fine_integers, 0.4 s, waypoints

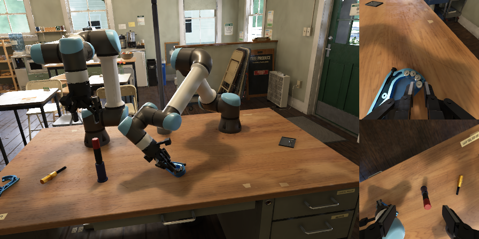R 553 -330 331, 1 0 -100, -42 -91 -1, 85. L 504 -13 51, 15 65 -74, 97 -25 -2, 19. Camera 1472 -83 659, -92 12 -37, 14 99 -4
55271,-32979,33085,-30633,6769,-115,8524,50398,-1268,5075,-20391,-15639,-7616,1913

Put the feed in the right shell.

55238,-33087,33038,-30647,6773,-52,8520,50315,-1444,8609,-20383,-15635,-7606,1911
